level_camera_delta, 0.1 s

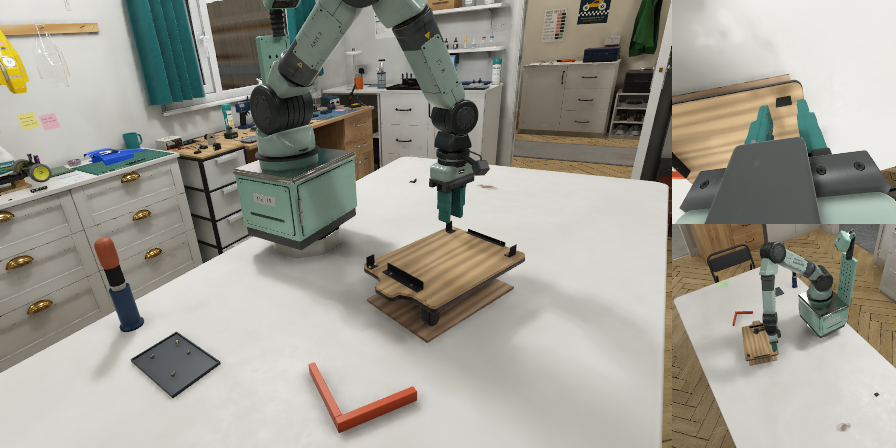R 235 387 869, 0 100 0, 82 0 57, 32. Camera 517, -3 41 91, 100 8 0

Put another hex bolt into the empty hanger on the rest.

R495491496500505500500
